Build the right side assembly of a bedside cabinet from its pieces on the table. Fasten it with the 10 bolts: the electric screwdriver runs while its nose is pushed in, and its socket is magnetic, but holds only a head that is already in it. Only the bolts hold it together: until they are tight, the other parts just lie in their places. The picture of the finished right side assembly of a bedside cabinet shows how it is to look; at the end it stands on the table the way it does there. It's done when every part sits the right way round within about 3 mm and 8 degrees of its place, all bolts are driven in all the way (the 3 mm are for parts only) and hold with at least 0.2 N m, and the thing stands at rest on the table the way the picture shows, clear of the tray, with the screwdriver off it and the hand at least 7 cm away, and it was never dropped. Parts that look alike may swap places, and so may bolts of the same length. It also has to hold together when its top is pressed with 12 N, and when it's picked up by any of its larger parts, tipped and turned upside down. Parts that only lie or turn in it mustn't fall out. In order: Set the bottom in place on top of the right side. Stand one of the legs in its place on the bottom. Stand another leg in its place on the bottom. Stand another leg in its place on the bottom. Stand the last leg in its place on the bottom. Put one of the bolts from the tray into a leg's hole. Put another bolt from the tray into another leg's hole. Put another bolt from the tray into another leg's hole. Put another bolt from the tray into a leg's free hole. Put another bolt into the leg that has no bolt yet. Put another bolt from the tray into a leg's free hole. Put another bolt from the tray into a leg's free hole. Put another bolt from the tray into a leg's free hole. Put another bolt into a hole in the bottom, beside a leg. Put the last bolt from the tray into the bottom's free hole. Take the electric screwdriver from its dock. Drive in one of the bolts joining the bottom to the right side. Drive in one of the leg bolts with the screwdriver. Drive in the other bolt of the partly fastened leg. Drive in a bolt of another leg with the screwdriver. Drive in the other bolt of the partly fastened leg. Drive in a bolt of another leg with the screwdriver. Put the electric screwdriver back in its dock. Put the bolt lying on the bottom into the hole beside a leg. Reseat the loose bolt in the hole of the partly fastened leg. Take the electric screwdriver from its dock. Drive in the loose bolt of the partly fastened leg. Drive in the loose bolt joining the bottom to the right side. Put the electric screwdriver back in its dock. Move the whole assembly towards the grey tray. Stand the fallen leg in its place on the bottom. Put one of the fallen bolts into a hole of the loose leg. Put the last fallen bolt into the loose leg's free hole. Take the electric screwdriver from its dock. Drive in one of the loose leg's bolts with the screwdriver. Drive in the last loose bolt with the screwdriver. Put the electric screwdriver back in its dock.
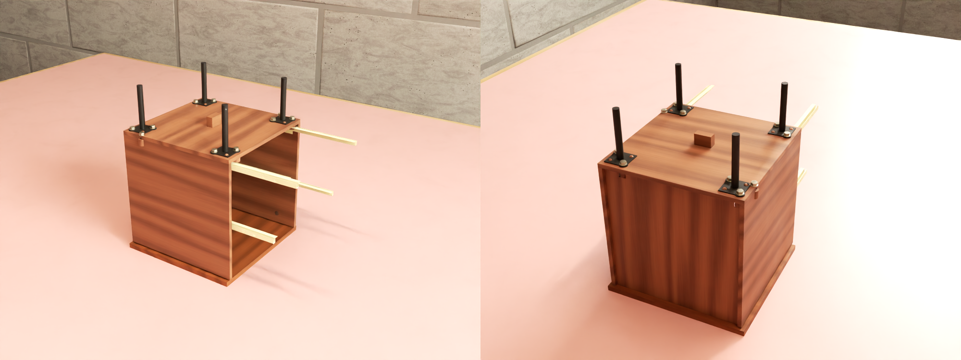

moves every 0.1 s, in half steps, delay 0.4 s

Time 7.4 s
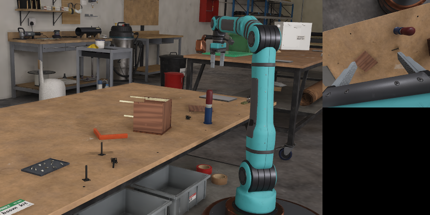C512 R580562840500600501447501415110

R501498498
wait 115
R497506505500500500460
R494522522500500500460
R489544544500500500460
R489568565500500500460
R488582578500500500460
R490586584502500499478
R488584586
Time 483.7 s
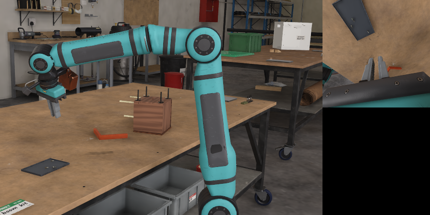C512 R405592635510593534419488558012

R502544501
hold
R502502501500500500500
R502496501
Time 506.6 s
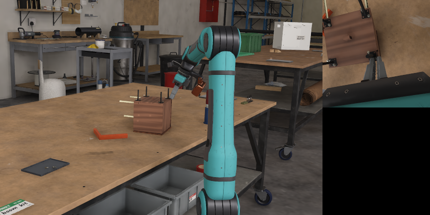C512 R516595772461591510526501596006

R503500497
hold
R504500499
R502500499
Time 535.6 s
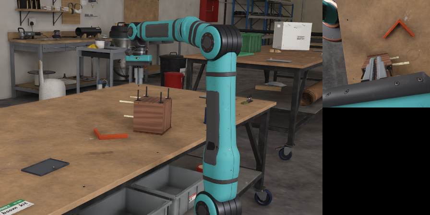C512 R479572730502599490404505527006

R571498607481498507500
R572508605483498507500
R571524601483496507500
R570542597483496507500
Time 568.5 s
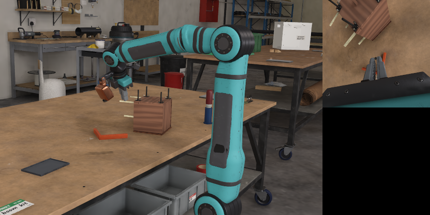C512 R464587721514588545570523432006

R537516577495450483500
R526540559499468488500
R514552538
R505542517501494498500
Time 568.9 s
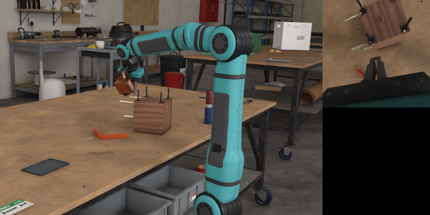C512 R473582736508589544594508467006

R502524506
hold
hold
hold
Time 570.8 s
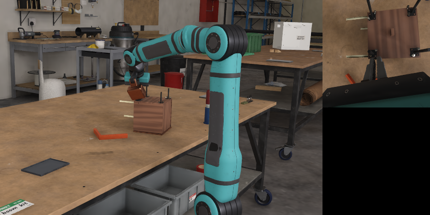C512 R477591747506589544599501486006

R501504498
R501504498
R502504499
R501504498
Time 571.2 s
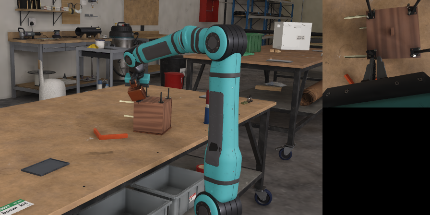C512 R478592747506590543599500486006

R501506498
R501506498
R502506499
R502504499
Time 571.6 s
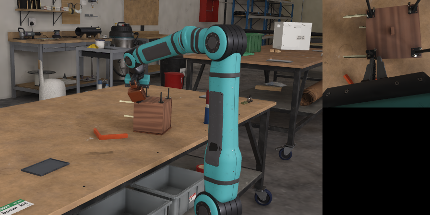C512 R478593747506590543599500486007

R502504499
R502504499
R502506501
R502498499
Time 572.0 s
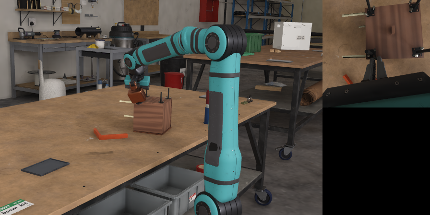C512 R478595747506590543599500486006

hold
hold
hold
hold
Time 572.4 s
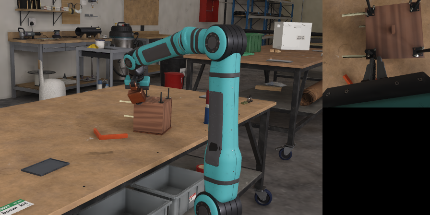C512 R478595747506590544599500486006

hold
hold
hold
R500498500
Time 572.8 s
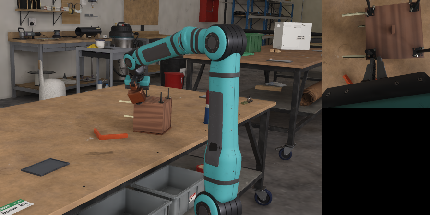C512 R478595747506590543599500486006

hold
R501500498
R503500497
hold
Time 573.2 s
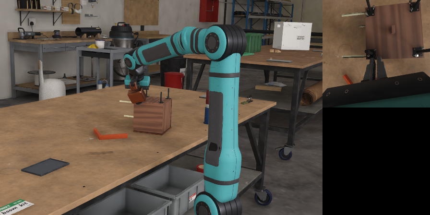C512 R478595747506590543599500486006

R504500499
R504500501
hold
R502502499
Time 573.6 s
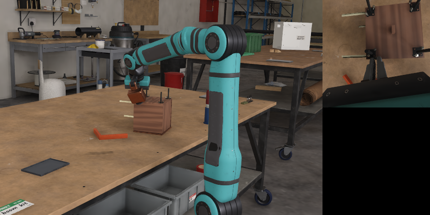C512 R478595747506590544599500486006

hold
R504502499
hold
hold
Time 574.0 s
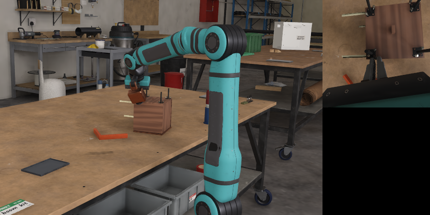C512 R478595747506590543599500486006

R504500499
R503498497
hold
R503498497500502500515
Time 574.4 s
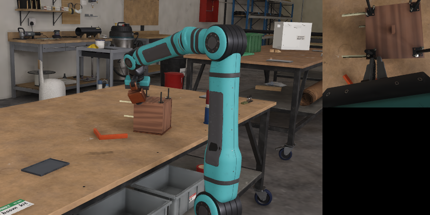C512 R478595747506590544599500486007

R503498497500502500503
hold
R501486496
R500472492
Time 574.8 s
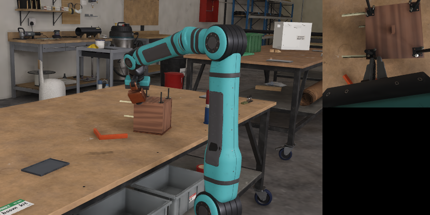C512 R478595747506590544599500486006

R498462486
R498464484
R499476488
hold
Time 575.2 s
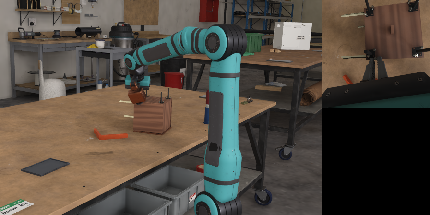C512 R478594746506590543599500485009

hold
hold
hold
hold
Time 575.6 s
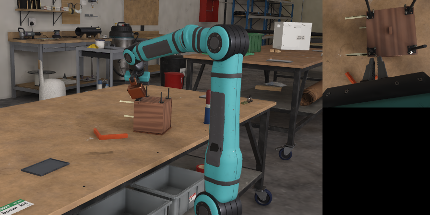C512 R478589744506590543599500485009

hold
hold
hold
hold
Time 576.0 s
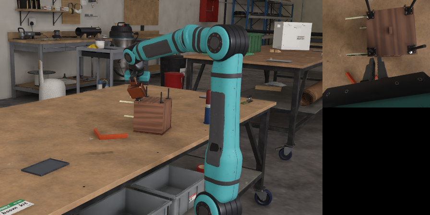C512 R478589744506590543599500485009

hold
hold
hold
hold
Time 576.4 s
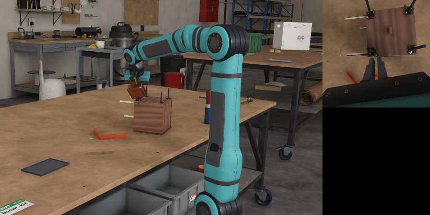C512 R478589744506590543599500485009

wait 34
R504490499501504502540
R512472505498516507540
R525450514498530515540
R539430522496546522527
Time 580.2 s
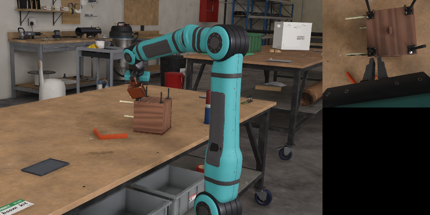C512 R478589744506590543599500485009

R549422528495558526500
R556424530493564529500
R562434537493568529500
R570446543493568527500
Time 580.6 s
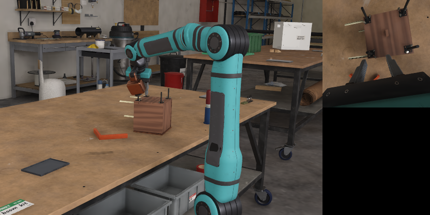C512 R480584746506591542597505475060

R578458549492568525500
R583474552492568525500
R585486554494568522500
R589492554493568521500
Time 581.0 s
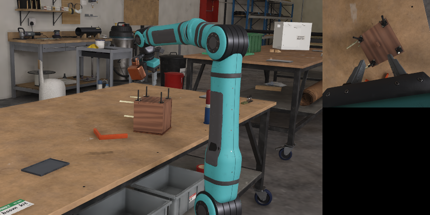C512 R490572752505593536578519440061

R590494558493568521500
R593496562493570519500
R592500564493570519500
R591496560492570517500
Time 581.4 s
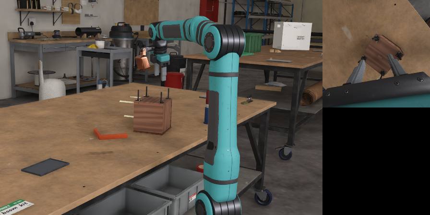C512 R504568761504596529544524413061

R592496556492570515500
R593496553491570513500
R593498553491570513500
R594498555491570513500
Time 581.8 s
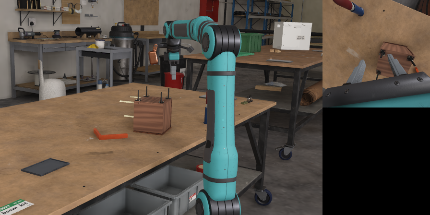C512 R520568772503597523501523403061

R594498557492572510500
R595500559492572508500
R591504560491572506500
R589514559489570507500
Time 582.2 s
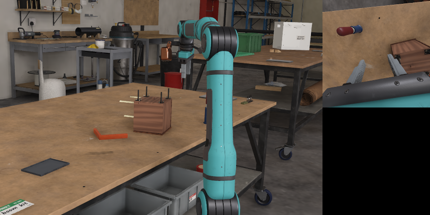C512 R536568782502599516459515410061

R584526556489570505500
R578538549491570505500
R567542542490564503500
R554538531492552502500
